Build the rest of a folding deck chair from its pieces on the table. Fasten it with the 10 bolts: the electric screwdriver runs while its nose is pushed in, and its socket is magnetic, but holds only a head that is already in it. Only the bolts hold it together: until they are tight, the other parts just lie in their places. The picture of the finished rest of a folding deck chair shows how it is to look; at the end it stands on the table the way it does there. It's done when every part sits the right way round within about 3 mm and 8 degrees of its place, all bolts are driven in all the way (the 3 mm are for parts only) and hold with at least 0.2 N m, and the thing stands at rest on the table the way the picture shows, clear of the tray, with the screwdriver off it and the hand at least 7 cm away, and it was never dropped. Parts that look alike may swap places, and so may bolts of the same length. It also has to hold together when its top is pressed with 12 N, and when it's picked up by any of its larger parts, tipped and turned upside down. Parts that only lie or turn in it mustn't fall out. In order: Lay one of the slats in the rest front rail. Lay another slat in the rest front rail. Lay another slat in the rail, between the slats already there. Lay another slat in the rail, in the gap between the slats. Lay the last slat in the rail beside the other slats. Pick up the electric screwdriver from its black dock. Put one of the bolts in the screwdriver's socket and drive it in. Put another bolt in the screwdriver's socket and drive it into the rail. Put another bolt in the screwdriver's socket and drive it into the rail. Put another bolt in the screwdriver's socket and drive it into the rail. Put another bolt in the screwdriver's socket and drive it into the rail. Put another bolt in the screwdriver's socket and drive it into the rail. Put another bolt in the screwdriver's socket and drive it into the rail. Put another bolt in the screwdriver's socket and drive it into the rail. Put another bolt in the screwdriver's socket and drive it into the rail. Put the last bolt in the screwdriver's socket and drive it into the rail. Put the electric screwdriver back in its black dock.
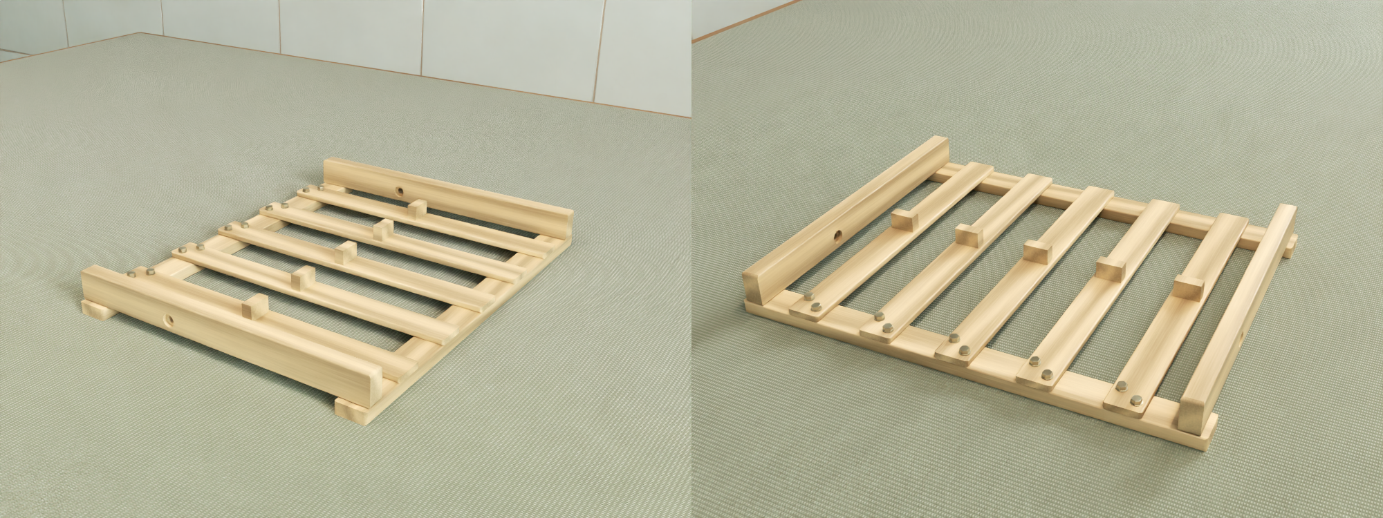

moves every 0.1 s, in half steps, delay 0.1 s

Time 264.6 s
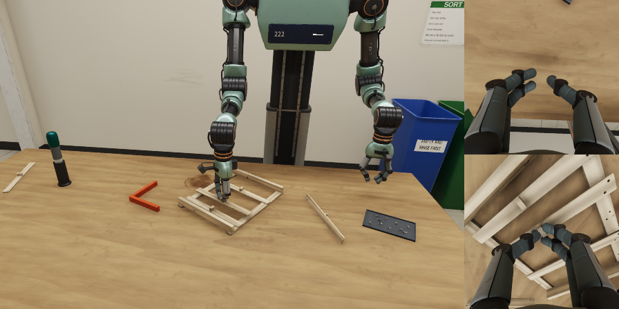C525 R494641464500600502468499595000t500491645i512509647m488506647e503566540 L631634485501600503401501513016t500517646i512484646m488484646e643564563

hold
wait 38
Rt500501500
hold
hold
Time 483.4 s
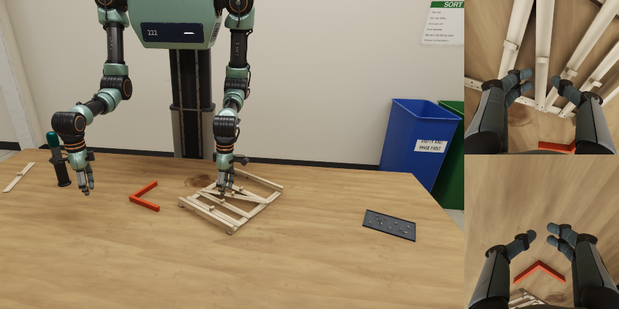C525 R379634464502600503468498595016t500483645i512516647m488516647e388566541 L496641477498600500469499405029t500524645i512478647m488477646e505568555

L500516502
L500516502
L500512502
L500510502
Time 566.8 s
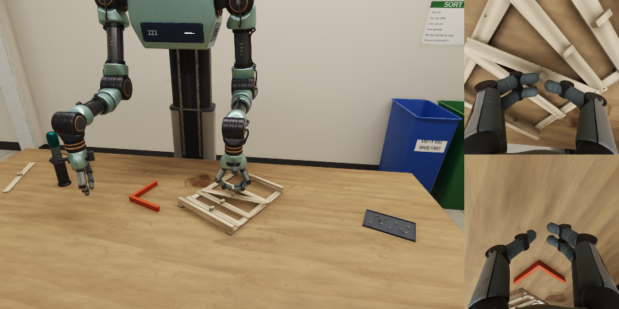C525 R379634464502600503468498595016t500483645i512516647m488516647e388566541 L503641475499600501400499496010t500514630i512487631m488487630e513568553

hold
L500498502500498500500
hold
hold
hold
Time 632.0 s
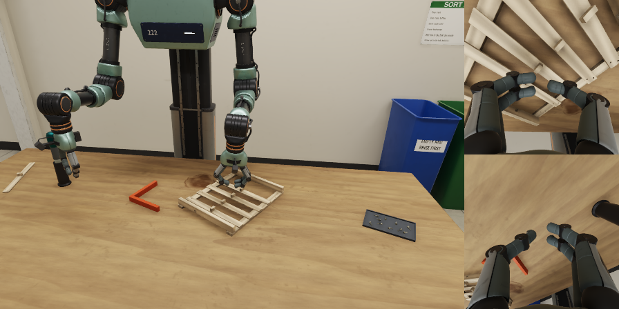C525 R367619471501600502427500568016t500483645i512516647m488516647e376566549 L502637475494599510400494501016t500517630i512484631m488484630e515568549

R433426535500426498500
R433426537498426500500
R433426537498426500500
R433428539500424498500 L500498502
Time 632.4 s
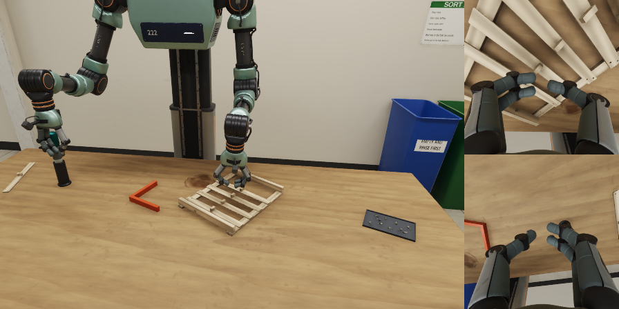C525 R354605477501600502404501527016t500483645i512516647m488516647e356561555 L502637475494599510400494501016t500517630i512484631m488484630e515568549

R433438537500424498500
R431452538500422498500
R429470538500418498500
R427488540498418498500
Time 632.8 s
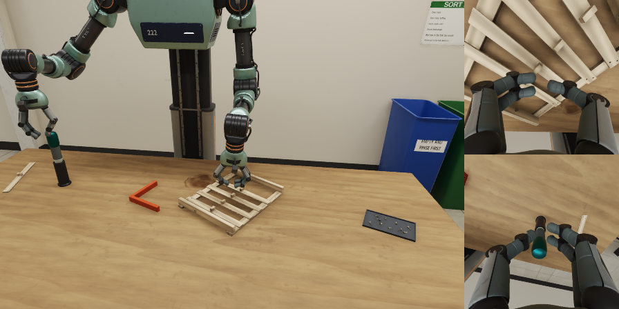C525 R338591486501600501406501466016t500483645i512516647m488516647e332545563 L501637475494599510400494501016t500517630i512484631m488484630e515568549

R428512542498418498500
R428534542498418500500
R433554539498422500500
R435566539498424500500
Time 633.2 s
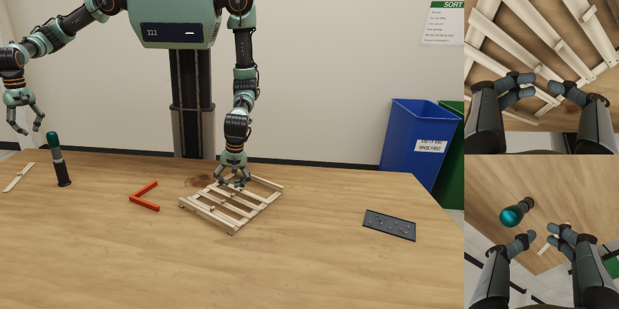C525 R325592493501600501435502424016t500483645i512516647m488516647e317522571 L501637475494599510400494501016t500517630i512484631m488484630e515568549

R439572536500428500500
R441576536500430500500
R443578534498432500500
R441578534498430500500
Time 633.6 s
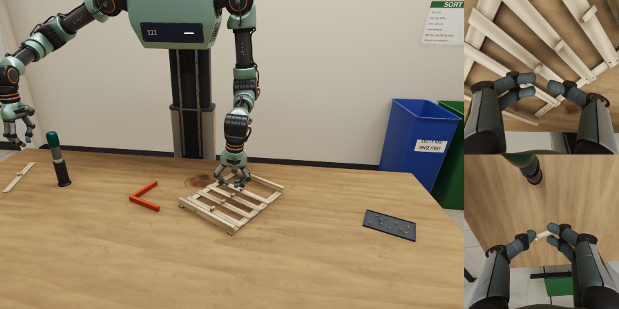C525 R310608501501600501488501401016t500483645i512516647m488516647e318523575 L501637475494599510400494501016t500517630i512484631m488484630e515568549

R443576534498430502500
R443578534498432502500
R443578534498434502500
R448572529498438502500
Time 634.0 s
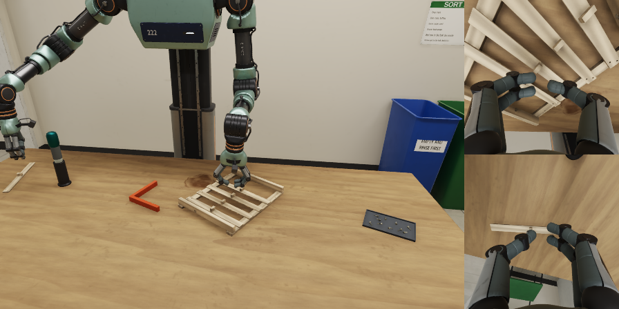C525 R299623507500600501531501405016t500483645i512516647m488516647e324533575 L501637475494599510400494501016t500517630i512484631m488484630e515568549

R459562525500448502500
R471548519500462502500
R484530511500478502500
R495516507500490502500
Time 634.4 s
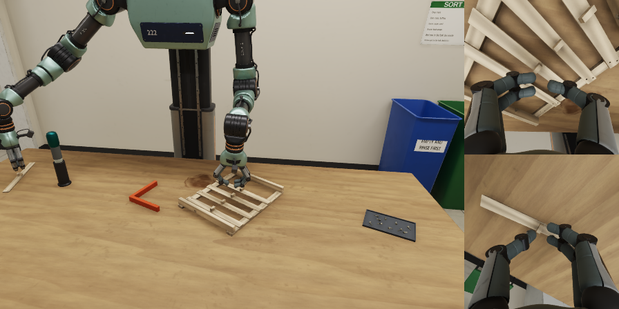C525 R288639513500600501567500426016t500483645i512516647m488516647e330541568 L501637475494599510400494501016t500517630i512484631m488484630e515568549

R501506504
hold
hold
hold
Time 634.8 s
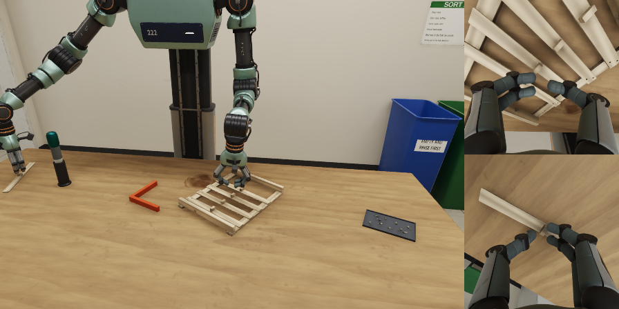C525 R287641514500600501570501429016t500483645i512516647m488516647e331543567 L501637475494599510400494501016t500517630i512484631m488484630e515568549

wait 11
R502500500
R502506500
R504512499498500500500
R504518499
R504518501
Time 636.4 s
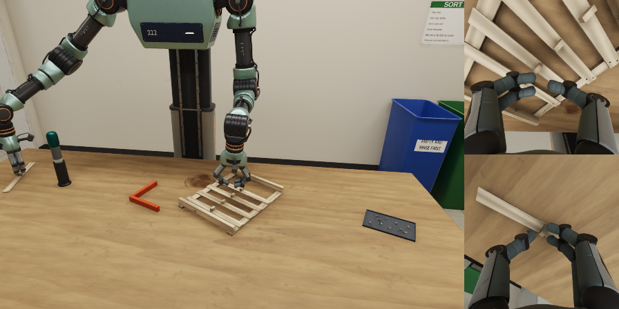C525 R287643513500600501570501429016t500483645i512516647m488516647e332544565 L501637475494599510400494501016t500517630i512484631m488484630e515568549

R502512502
R502506502
R502500502500500500500
hold
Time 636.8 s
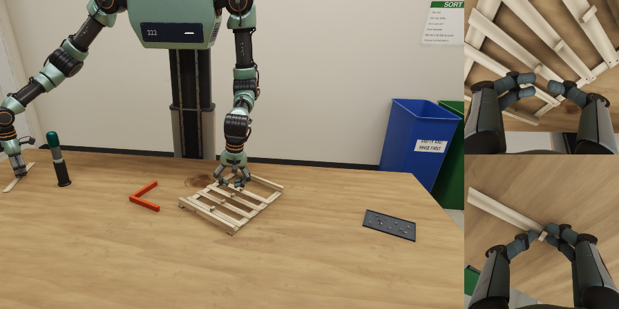C525 R287646513500600500570500429016t500483645i512516647m488515647e333545563 L501637475494599510400494501016t500517630i512484631m488484630e515568549

R500500502t500503500i500497500m500497500
Rt500504500i500495500m500495500
Rt500504500
Rt500504500i500495500m500495500
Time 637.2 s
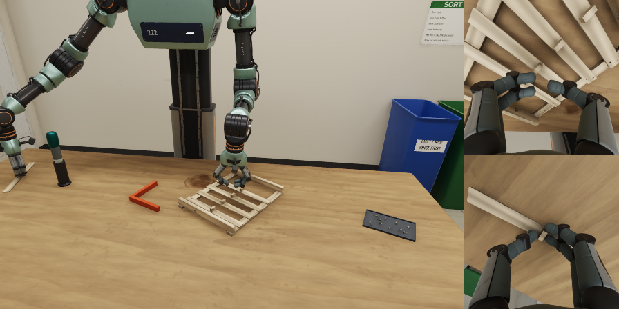C525 R287646513500600500570500429011t500485645i512513647m488513647e333545563 L502637475494599510400494501016t500517630i512484631m488484630e515568549

Rt500504500i500495500m500495500
Rt500504500i500495500m500495500
Rt500504500i500499500m500495500
Rt500501499i500498499m500499499
R502500502t500504498i500496498m500497498
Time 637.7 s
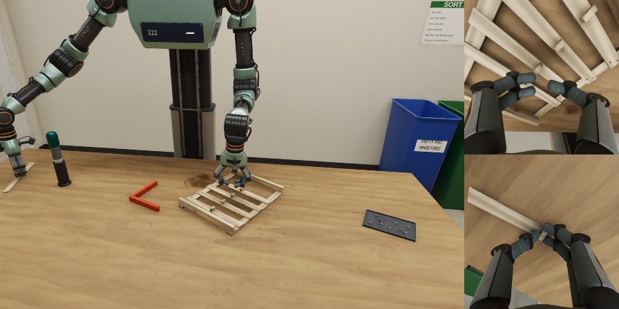C525 R287645513500600500570500429003t500489646i512510647m488508647e333545563 L502637475494599510400494501016t500517630i512484631m488484630e515568548

R502498502t500505498i500495498
Rt500505498m500496498
Rm500496499
hold
hold
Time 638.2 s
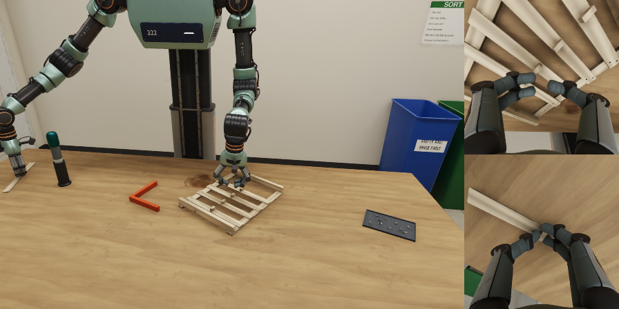C525 R287646513500600500570500429001t500490645i512508646m488508646e333545563 L501637475494599510400494501016t500517630i512484631m488484630e515568549

hold
hold
Ri500498499
hold
hold
Rm500496498
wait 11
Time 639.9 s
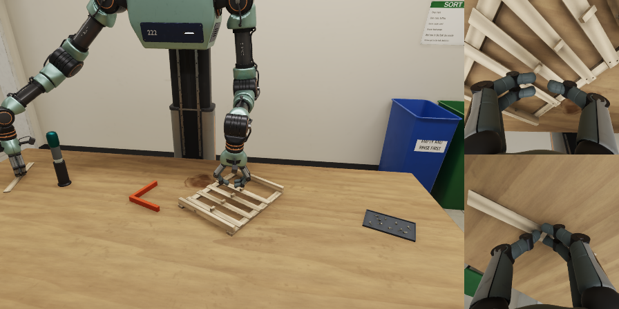C525 R287646513500600500570500429001t500490645i512508646m488508646e333545563 L501637475494599510400494501016t500517630i512484631m488484630e515568549

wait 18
Ri500499500
hold
hold
Ri500498499
hold
hold
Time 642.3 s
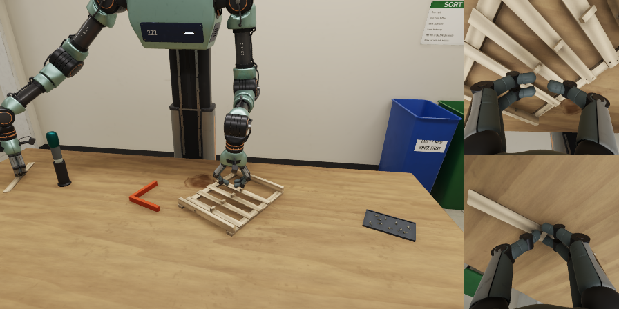C525 R287646513500600500570500429001t500490645i512508647m488508646e333545563 L501637475494599510400494501016t500517630i512484631m488484630e515568549

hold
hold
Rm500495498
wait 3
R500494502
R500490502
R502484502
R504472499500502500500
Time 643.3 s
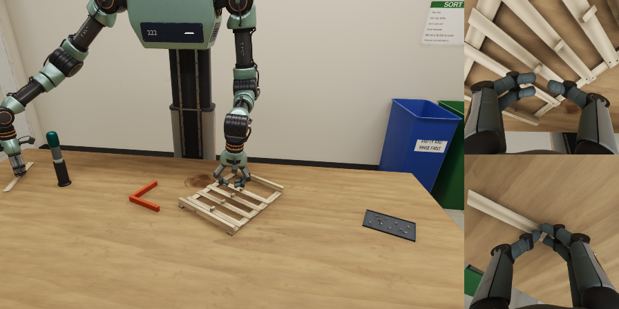C525 R287645513500600500570500429001t500490645i512508646m488508646e333545564 L501637475494599510400494501016t500517630i512484631m488484630e515568549

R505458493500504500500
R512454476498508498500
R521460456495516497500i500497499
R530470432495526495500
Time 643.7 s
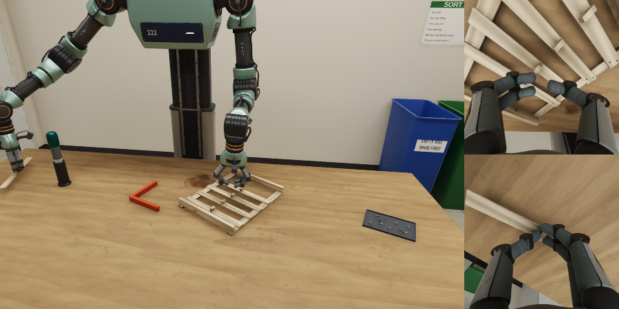C525 R287639512500600500569500428000t500490645i512507646m488508646e330542567 L501637475494599510400494501016t500517630i512484631m488484630e515568549

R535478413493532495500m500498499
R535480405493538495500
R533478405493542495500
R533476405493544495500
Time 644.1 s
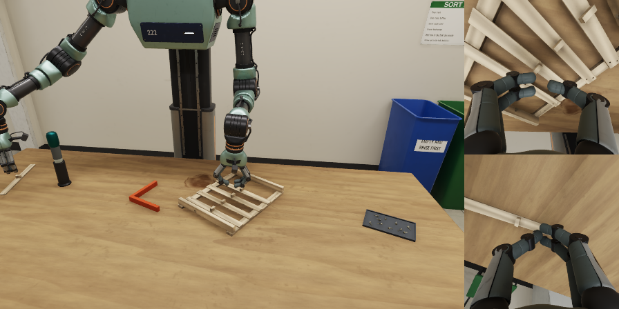C525 R294634495503600495551494414000t500493644i512505645m488504645e332545560 L501637475494599510400494501016t500517630i512484631m488484630e515568548

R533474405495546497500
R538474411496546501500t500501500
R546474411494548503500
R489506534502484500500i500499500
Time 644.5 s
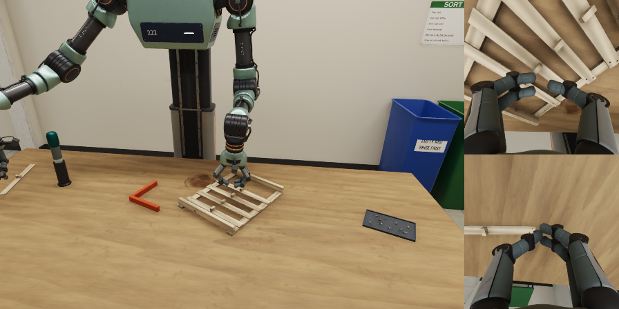C525 R301629475503600491521490403000t500493644i512505645m488504645e338548547 L501637475494599510400494501016t500517630i512484631m488484630e515568549

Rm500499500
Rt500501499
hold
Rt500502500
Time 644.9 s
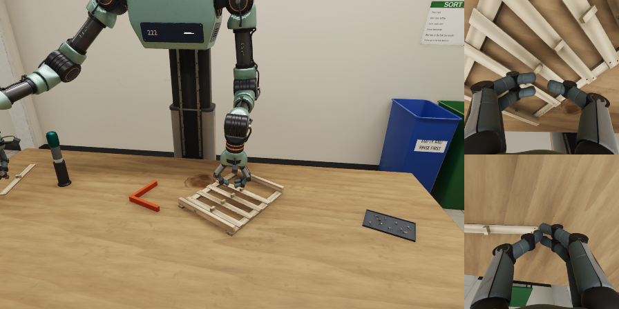C525 R299630479504600492527491404000t500493644i512505645m488504645e336547549 L502637475494599510400494501016t500517630i512484631m488484630e515568549

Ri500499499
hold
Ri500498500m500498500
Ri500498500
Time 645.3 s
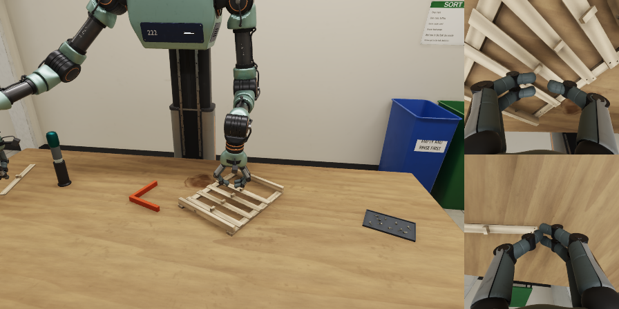C525 R299630479504600492528491404000t500494644i512505645m488504645e336547549 L501637475494599510400494501016t500517630i512484631m488484630e515568549

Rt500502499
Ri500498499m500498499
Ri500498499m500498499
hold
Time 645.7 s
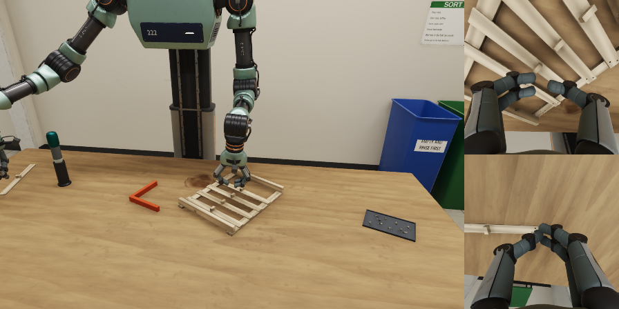C525 R299630479504600492528491404000t500494644i512504646m488504646e336547549 L501637475494599510400494501016t500517630i512484631m488484630e515568549

hold
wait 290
R501498506
R498500512500496500500t500497500i500503500m500503500
R492504528500488502500t500492501i500509501m500509501
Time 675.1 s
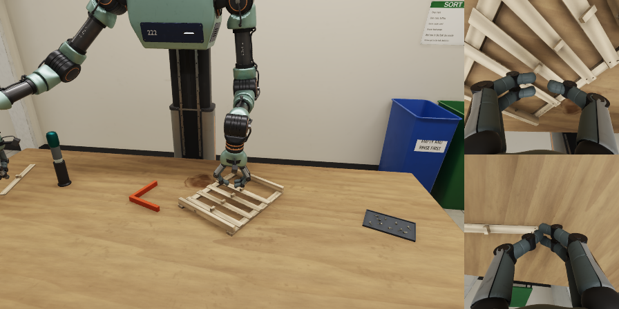C525 R299630479504600492528491404000t500494644i512504646m488504645e336547549 L501637475494599510400494501016t500517630i512484631m488484630e515568549

R485510545503480504500t500489501i500512501m500512501
R480514562505474505500
R476516575505470505500
R473520583505466505500
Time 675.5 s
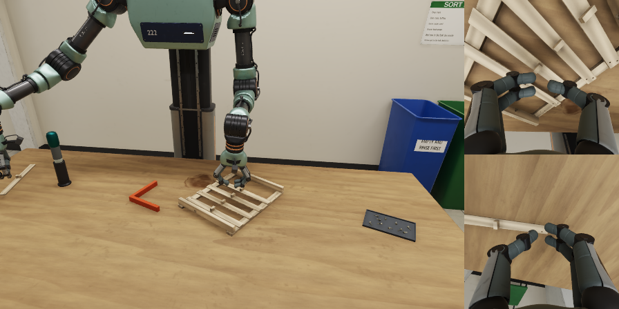C525 R296632487503600494539494408013t500484645i512514646m488514646e334546554 L501637475494599510400494501016t500517630i512484631m488484630e515568549

R473522583507466503500
R476524575507468503500
R483522557505476503500
R488518540502484502500
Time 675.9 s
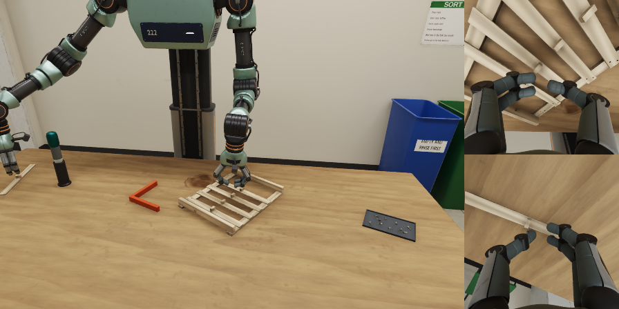C525 R290637504501600499560498420016t500483645i512516647m488516646e332544563 L501637475494599510400494501016t500517630i512484631m488484630e515568549

R494514523502490502500
R498508511
hold
R502498502
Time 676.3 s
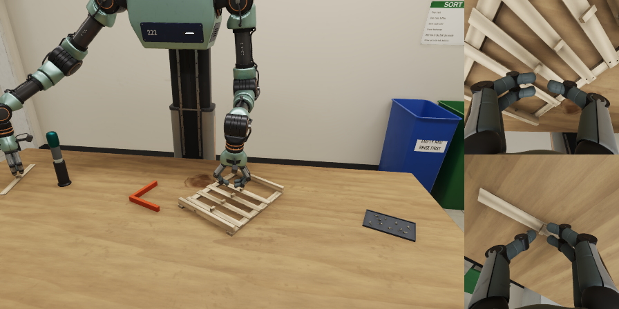C525 R288641509500600500567500425016t500483645i512516647m488516646e332544564 L501637475494599510400494501016t500517630i512484631m488484630e515568549

hold
R502498502
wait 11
R502500502
R502506502
R504514501
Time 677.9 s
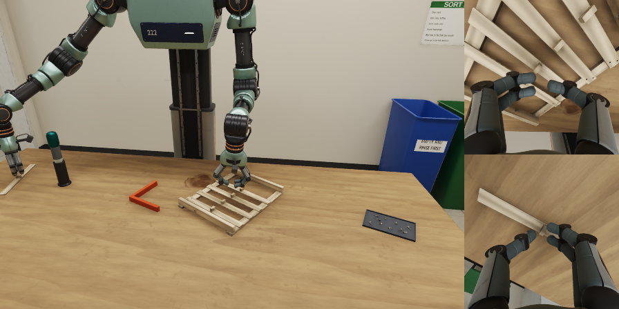C525 R288641509500600500566500425016t500483645i512516647m488516646e332544564 L501637475494599510400494501016t500517630i512484631m488484630e515568549

R504518501
R504516501
R502510500500500500500
hold
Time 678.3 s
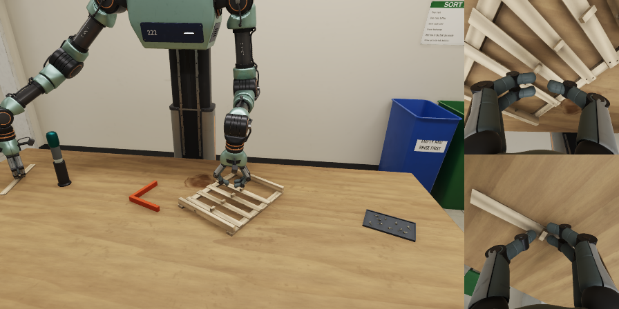C525 R289645509500600500566500425016t500483645i512516647m488516646e334546561 L501637475494599510400494501016t500517630i512484631m488484630e515568549

R502500502
Ri500499500
Rt500504500i500495500m500495500
Rm500496500
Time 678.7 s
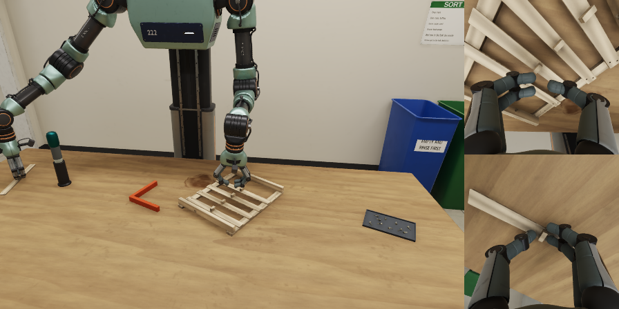C525 R289646509500600500566500425016t500483645i512516647m488516646e334546561 L501637475494599510400494501016t500517630i512484631m488484630e515568549

Rt500504500i500495500m500496500
Rt500504500i500495500m500495500
Rt500504500i500495500
Rt500504500i500495500m500495500
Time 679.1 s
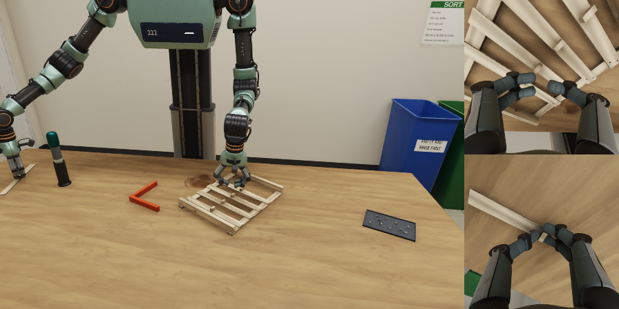C525 R289646509500600500566500425005t500488645i512510647m488511646e334546561 L501637475494599510400494501016t500517630i512484631m488484630e515568549

R500498502t500504500i500495500m500495500
Rt500501499i500499499m500499499
R500498502t500504498i500497498m500497498
Rm500496498
R502496500t500505498
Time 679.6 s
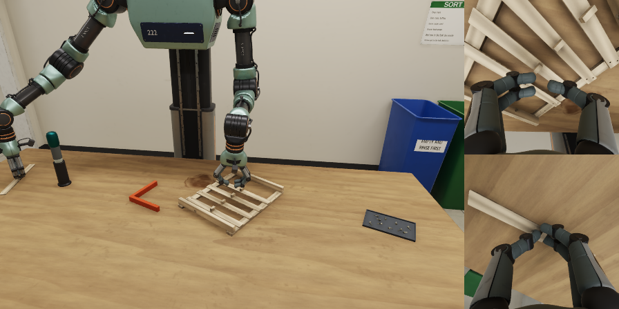C525 R289646509500600501566500425000t500490645i512506646m488509646e334546561 L501637475494599510400494501016t500517630i512484631m488484630e515568549

hold
hold
Rm500495498
hold
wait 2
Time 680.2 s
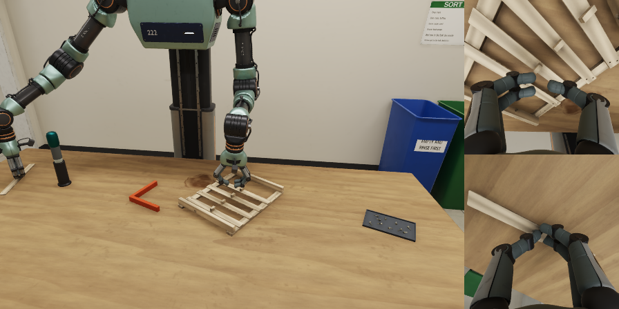C525 R289645509500600500566500425000t500491645i512505646m488509646e334546561 L501637475494599510400494501016t500517630i512484631m488484630e515568549

Ri500499500
hold
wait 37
Ri500500501
hold
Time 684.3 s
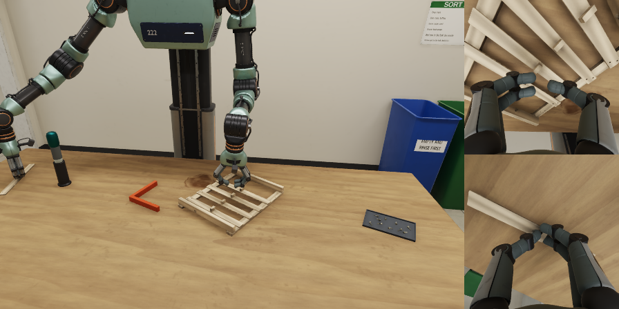C525 R289645509500600500566500425000t500491645i512505646m488509646e334546561 L501637475494599510400494501016t500517630i512484631m488484630e515568549

Ri500499500m500494498
Rt500505498
R502496502
R502492502
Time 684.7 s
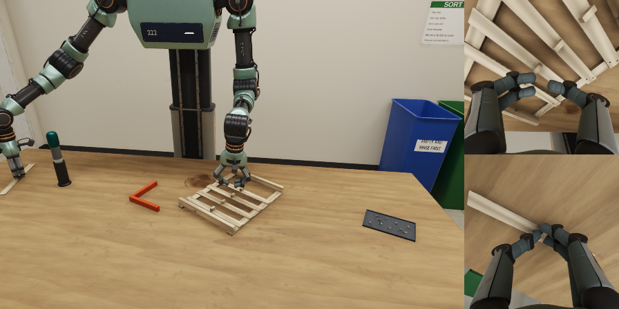C525 R289645509500600500566500425000t500491645i512506647m488509646e334546561 L501637475494599510400494501016t500517630i512484631m488484630e515568549

R502484502
R502472498
R501460494498504498500
R507452479497510496500
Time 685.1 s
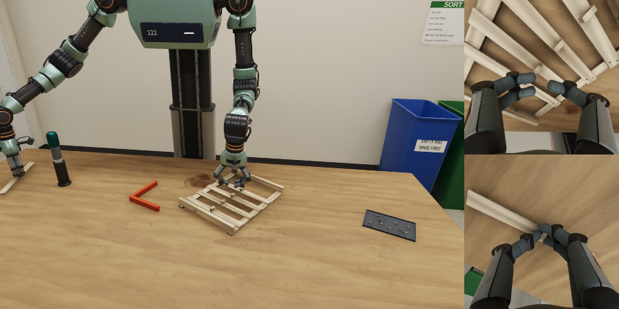C525 R289644509500600500566500425000t500491645i512506647m488509647e333545563 L501637475494599510400494501016t500517630i512484631m488484630e515568549

R515452457495518493500
R521458432492526489500
R528466412490532487500
R535472403492534489500
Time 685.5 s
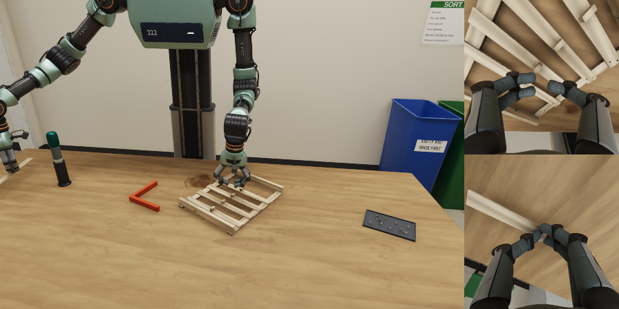C525 R291635503503600497559496419000t500491645i512506647m488509647e331543562 L501637475494599510400494501016t500517630i512484631m488484630e515568549

R539472404492534491500
R544470408493536493500
R548468409493538497500
R557468414496538501500
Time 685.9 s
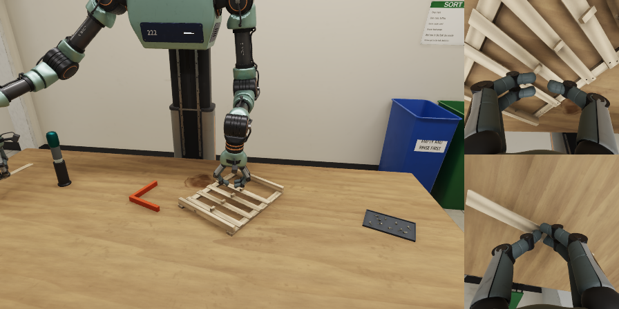C525 R299629481510599489534487407000t500491645i512506647m488509647e334546551 L501637475494599510400494501016t500517630i512484631m488484630e515568549

R567470424496540503500
R581476436499542504500
R593486459503542504500
R600496482505538503500
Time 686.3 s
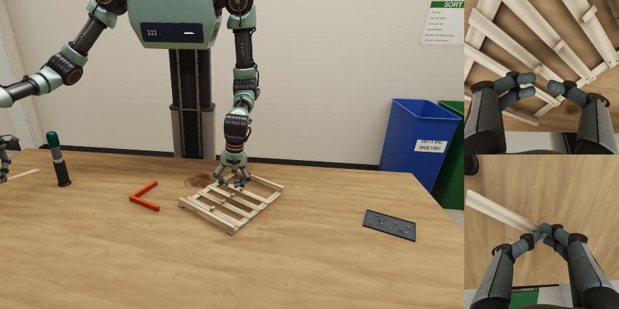C525 R312623464504599485507485401000t500491645i512506647m488509647e341550544 L501637475494599510400494501016t500517630i512484631m488484630e515568549

R602508506507536503500
R603516526508532501500
R596520541510530498500
R592522554510528498500
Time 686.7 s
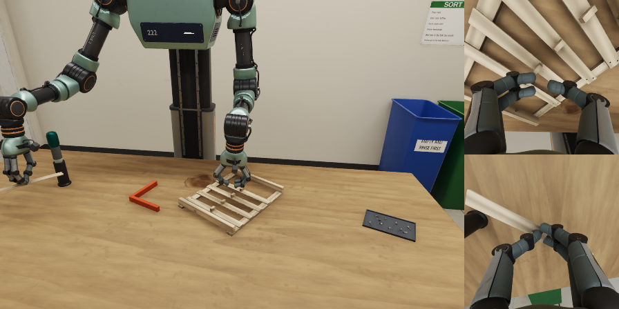C525 R332624463499599489481489402000t500491645i512506647m488509647e353558547 L502637475494599510400494501016t500517630i512484631m488484630e515568549

R587522563510526498500
R582520570510526498500
R576516571508526499500
R563512561506522499500
